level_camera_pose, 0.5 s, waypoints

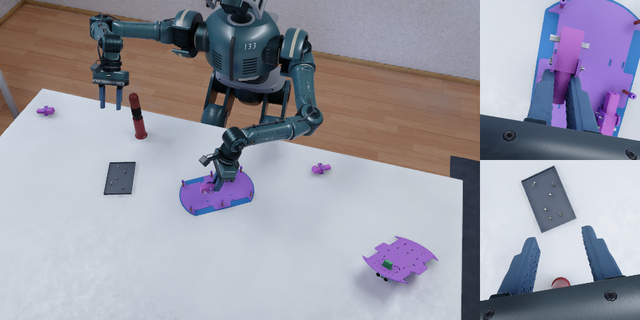R -441 1147 1284, -8 85 -52, -99 0 16, 46. L -76 1283 1044, -29 95 -9, -27 1 96, 14. Base. Camera 1378, 0 74 67, 100 0 0
R390787571492585448401500516046 L481821511471595491473501596014 B500500500

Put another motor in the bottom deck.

L479823511468594489470501595000
